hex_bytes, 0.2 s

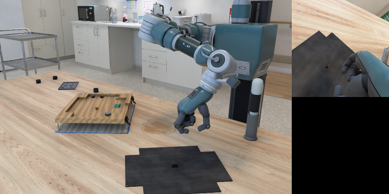R 141 372 750, 9 100 -1, -98 9 -20, 15, tips 17 25 106, 17 68 107, 6 43 72, -10 40 65, -21 39 58. Base. Camera 472, 0 32 95, 100 1 0

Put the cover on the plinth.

84B98F96377F7CA8CACE480080080080080080080080380D800800800800800800800800800
